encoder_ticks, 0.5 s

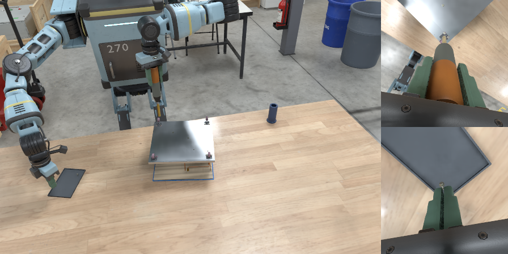R joints 97 34 -121 56 -74 58 -112, 573 -361 48, 0 -1 -100, 75 66 -1, 2. L joints 124 29 -97 112 -74 86 103, 394 89 340, 0 0 -100, 37 -93 0, 34. Torso joints 486. Base. Camera 1445 56 927, -77 12 -62, 18 98 -4
3156,2437,673,2683,1200,2706,769,2,3456,2380,942,3327,1204,3025,3224,34,486,0,0,2048

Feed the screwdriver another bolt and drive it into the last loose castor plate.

3159,2448,680,2703,1209,2705,783,0,3456,2376,948,3318,1208,3023,3221,1,486,0,0,2048
